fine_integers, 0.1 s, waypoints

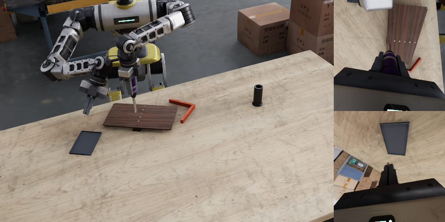R 524 -194 146, 43 -44 -79, 22 90 -38, 2. L 491 4 209, 0 0 -100, -91 42 0, 33. Base. Camera 1942 86 1139, -81 3 -59, 9 99 -7
52427,-19446,14616,1742,25792,-5883,179,49124,445,20909,-16905,26452,60,3311,0,0,0

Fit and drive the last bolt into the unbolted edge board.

47833,-16367,14875,-7111,21362,-10274,22,49114,391,21019,-16984,26370,46,1531,-1,4,1
